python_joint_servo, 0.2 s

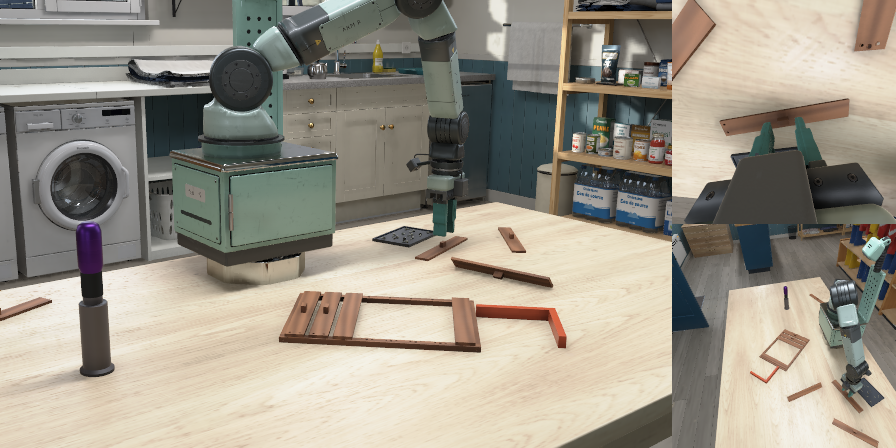R joints -60 57 22 107 -45 26 94, 104 419 808, 0 0 -100, 36 -93 0, 32. Camera 1345 -839 1243, -77 59 -24, 61 79 1
arm.servo_j([-1.051, 0.991, 0.377, 1.859, -0.788, 0.446, 1.642])
arm.gripper.move(0.032)

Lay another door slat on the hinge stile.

arm.servo_j([-1.060, 1.002, 0.369, 1.852, -0.791, 0.439, 1.647])
arm.gripper.move(0.028)
